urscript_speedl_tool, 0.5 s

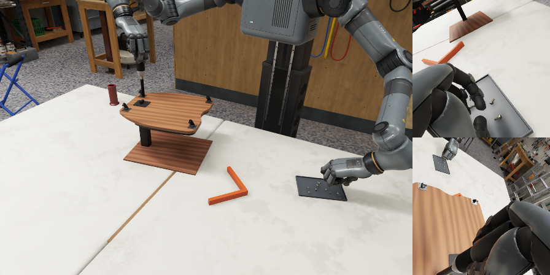R -225 313 996, -1 100 -6, 62 -4 -78, 19, tips 17 26 123, 25 63 124, 6 60 124, -14 43 57. L 424 611 707, -2 97 23, 97 7 -23, 0, tips 17 -35 107, 25 -58 109, 6 -44 75, -13 -41 67. Base. Camera 1406, 1 54 84, 100 -2 0

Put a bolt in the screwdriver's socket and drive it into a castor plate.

speedl(in_tool([0.002, -0.003, 0.025, 0.00, 0.00, 0.00]), a=5) # right
rq_move(245) # right
set_thumb([0.000, 0.000, 0.000]) # right
set_index([0.000, 0.000, 0.000]) # right
set_middle([0.000, 0.000, 0.000]) # right
set_ring([0.000, 0.000, 0.000]) # right
speedl(in_tool([0.000, 0.000, 0.000, 0.00, 0.00, 0.00]), a=5) # left
rq_move(255) # left
set_thumb([0.000, 0.000, 0.000]) # left
set_index([0.000, 0.000, 0.000]) # left
set_middle([0.000, 0.000, 0.000]) # left
set_ring([0.000, 0.000, 0.000]) # left
set_base([0.000, 0.000, 0.000])
